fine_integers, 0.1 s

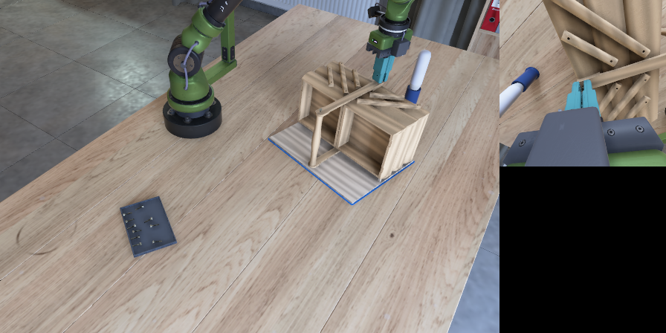R 444 234 954, -1 0 -100, -44 -90 0, 6. Camera 708 -728 1533, -41 59 -69, 82 57 1
44443,23432,95443,-30600,7033,112,605

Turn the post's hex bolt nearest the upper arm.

44516,23502,95646,-28272,13755,2,13
